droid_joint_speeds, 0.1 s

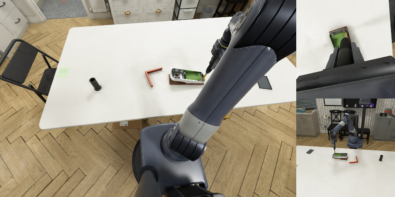R joints 34 31 79 0 71 62, 446 -261 182, 0 1 -100, -99 10 0, 30. Torso joints 430. Base. Camera 5 146 676, 46 -4 -88, -10 -100 0

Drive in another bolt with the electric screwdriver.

[0.01, 0.02, 0.05, 0.00, -0.07, -0.01, 1.00, 0.000, 0.000, 0.000, 0.00]
